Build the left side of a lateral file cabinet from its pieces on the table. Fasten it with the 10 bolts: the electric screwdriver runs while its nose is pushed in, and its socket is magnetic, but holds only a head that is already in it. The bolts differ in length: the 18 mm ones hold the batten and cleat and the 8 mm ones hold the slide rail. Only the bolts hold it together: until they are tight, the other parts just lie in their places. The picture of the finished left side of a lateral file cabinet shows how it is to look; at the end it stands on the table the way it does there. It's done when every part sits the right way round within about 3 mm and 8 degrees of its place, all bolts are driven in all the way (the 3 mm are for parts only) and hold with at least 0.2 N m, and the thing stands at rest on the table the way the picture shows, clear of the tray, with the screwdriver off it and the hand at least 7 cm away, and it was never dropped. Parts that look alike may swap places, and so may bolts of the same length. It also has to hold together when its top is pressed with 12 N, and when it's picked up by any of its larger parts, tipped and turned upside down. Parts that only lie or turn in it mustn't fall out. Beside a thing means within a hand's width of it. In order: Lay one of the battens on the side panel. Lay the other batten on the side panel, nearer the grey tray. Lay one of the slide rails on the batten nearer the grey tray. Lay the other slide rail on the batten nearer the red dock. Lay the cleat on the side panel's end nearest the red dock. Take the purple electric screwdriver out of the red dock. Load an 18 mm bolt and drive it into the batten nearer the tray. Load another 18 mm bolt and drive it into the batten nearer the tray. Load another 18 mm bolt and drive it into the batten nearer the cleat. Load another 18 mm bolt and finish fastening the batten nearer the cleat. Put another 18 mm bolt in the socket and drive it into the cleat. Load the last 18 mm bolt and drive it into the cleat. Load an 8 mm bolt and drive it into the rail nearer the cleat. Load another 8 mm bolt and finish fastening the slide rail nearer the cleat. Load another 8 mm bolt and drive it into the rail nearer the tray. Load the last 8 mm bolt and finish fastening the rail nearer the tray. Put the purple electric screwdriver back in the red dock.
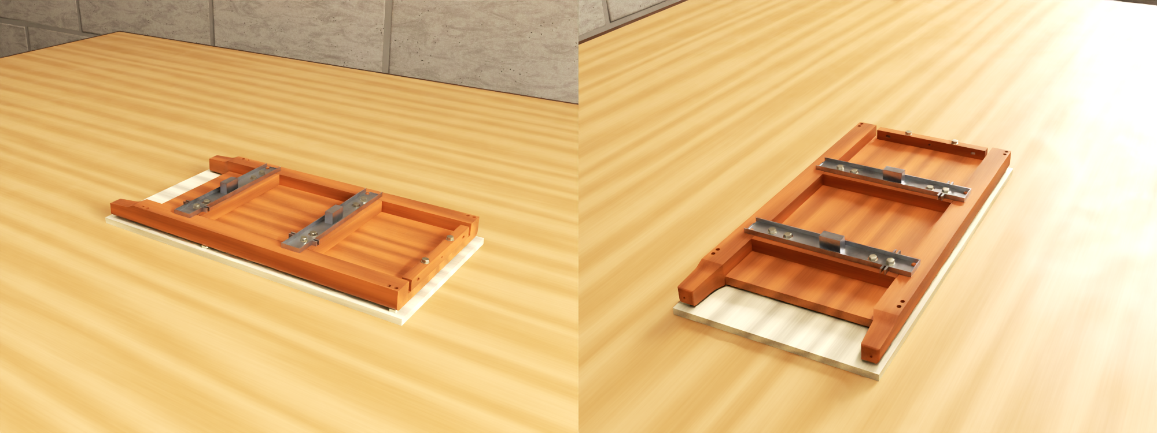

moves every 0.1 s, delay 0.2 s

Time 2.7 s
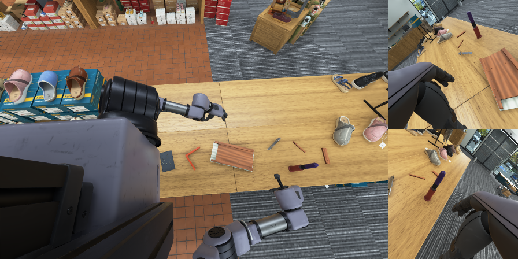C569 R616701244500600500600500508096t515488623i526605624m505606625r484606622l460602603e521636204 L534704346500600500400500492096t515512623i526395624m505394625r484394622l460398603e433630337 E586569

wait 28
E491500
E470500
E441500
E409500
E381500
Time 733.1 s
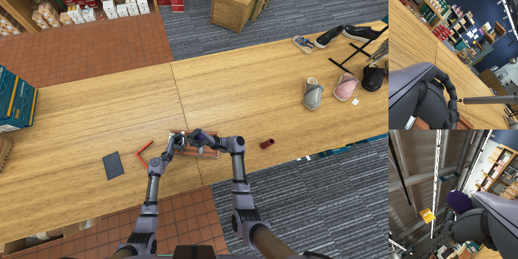C569 R494646287417481447461452578000t535564603i521539566m505538566r489534562l474531559e550652215 L492695309593513534536486408000t515460608i521449609m505456567r488459559l473461554e456652196 E500569

Ri499506493m502509491r501508491l500509488
Ri499506493m502509491r501508492l500509488
Ri499506493m502509491r501508492l500509488
Ri499506493m502509491r501508492l500509488
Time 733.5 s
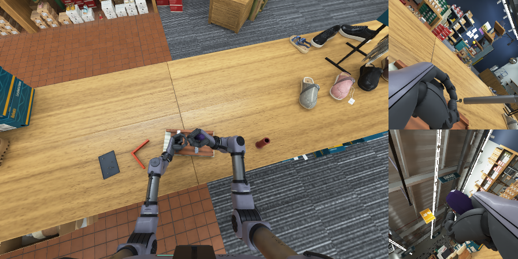C569 R489644290417481447461452578000t535564603i521539566m505538566r489534562l474531559e546651218 L487694312593513534536486408000t515460608i521449609m505456567r488459559l473461554e452651198 E500569

Ri499506493m502509491r501508491l500509488
Ri499506493m502509491r501508491l500509488
Ri499506493m502509491r501508491l500509488 Lt502496499
Ri499506493m502509491r501508492l500509488
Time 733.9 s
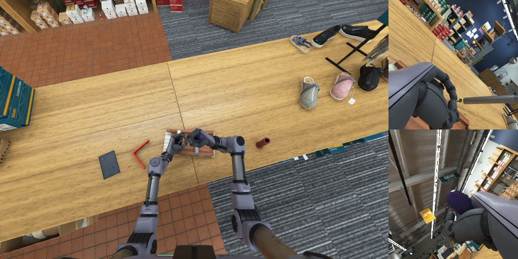C569 R494645286417481447461452579000t535564603i521539566m505538566r489534562l474531559e551652214 L493695308593513534535486408000t515460608i521449609m505456567r488459559l473461554e457652195 E500569

Ri499506493m502509491r501508492l500509488
Ri499506493m502509491r501508492l500509488 Lt502497499
Ri499506493m502509491r501508492l500509488
Ri499506493m502509491r501508491l500509488
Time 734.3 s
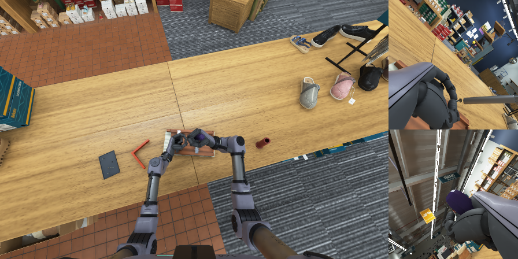C569 R494645286417481447461452579000t535564603i521539566m505538566r489534562l474531559e551652214 L493695308593513534535486408000t515460608i521449609m505456567r488459559l473461554e457652195 E500569

Ri499506493m502509491r501508491l500509488
Ri499506493m502509491r501508491l500509487
Ri499506493m502509491r501508492l500509487
Ri499506493m502509491r501508492l500509488
Ri499506493m502509491r501508492l500509488
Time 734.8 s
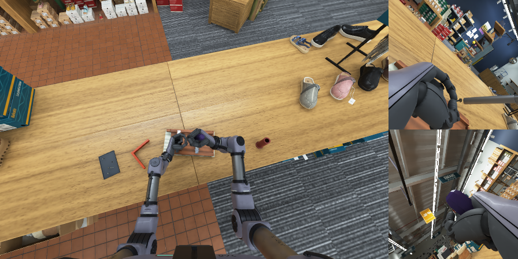C569 R494645286417481447461452579000t535564603i521539566m505538566r489534562l474531559e551652214 L493695308593513534535486408000t516460608i521449609m505456567r488459559l473461554e457652195 E500569

Ri499506493m502509491r501508492l500509488
Ri499506493m502509491r501508492l500509488
Ri499506493m502509491r501508492l500509488
Ri499506493m502509491r501508492l500509488
Ri499506493m502509491r501508492l500509488
Ri499506493m502509491r501508492l500509488
Ri499506493m502509491r501508492l500509488
Ri499506493m502509492r501508492l500509488
Ri499506493m502509492r501508492l500509488
Ri499506493m502509492r501508492l500509488
Ri499506493m502509491r501508492l500509488
Ri499506493m502509491r501508492l500509488
Ri499506493m502509491r501508492l500509488
Ri499506493m502509491r501508492l500509488
Ri499506493m502509491r501508492l500509488
Ri499506493m502509491r501508492l500509488
Ri499506493m502509491r501508492l500509488
Ri499506493m502509491r501508492l500509488
Ri499506493m502509492r501508492l500509488
Ri499506493m502509492r501508492l500509488
Ri499506493m502509492r501508492l500509488
Ri499506493m502509491r501508492l500509488
Ri499506493m502509491r501508492l500509488
Ri499506493m502509491r501508492l500509488
Ri499506493m502509491r501508492l500509488
Ri499506493m502509491r501508492l500509488
Ri499506493m502509491r501508492l500509488
Ri499506493m502509491r501508492l500509488
Ri499507493m502509492r501508492l500509488
Ri499507493m502509492r501508492l500509488
Ri499506493m502509492r501508492l500509488
Ri499506493m502509491r501508492l500509488
Ri499506493m502509491r501508492l500509488
Ri499506493m502509491r501508492l500509488
Ri499506493m502509491r501508492l500509488 Li500505497
Ri499506493m502509491r501508492l500509488
Ri499506493m502509491r501508492l500509488
Ri499506493m502509491r501508492l500509488
Ri499506493m502509491r501508492l500509488
Ri499506493m502509491r501508492l500509488
Ri499506493m502509492r501508492l500509489
Ri499506493m502509492r501508492l500510489
Ri499506493m502509492r501508492l500509489
Ri499506493m502509491r501508492l500509488
Ri499506493m502509491r501508491l500509488
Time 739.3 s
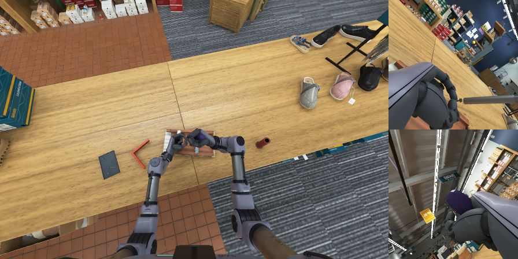C569 R494645286417481447461452579000t535564603i521539566m505538566r489534562l474531559e551652214 L493695308593513534535486408000t516460608i521449610m505456567r488459559l473461554e457652195 E500569

Ri499506493m502509491r501508491l500509488
Ri499506493m502509491r501508491l500509488
Ri499506493m502509491r501508492l500509488 L501501501502501500500
Ri499506493m502509491r501508492l500509488 L503503503504501501500
Ri499506493m502509491r501508492l500509488 L502501503
Ri499506493m502509491r501508491l500509488 L501498501
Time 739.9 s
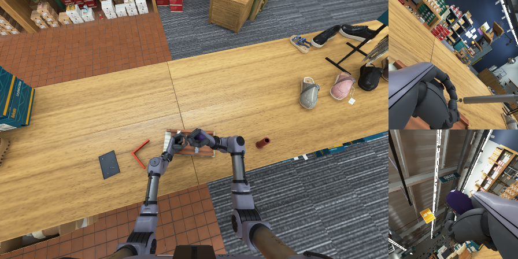C568 R491644291417481447461452579000t535564603i521539566m505538566r489534562l474531559e548651219 L490694314594512533535488407000t516460608i521449610m505456567r488459559l473461554e453651201 E500569

Ri499506493m502509491r501508491l500509488
Ri499506493m502509491r501508491l500509488
Ri499506493m502509491r501508492l500509488
Ri499506493m502509491r501508492l500509488
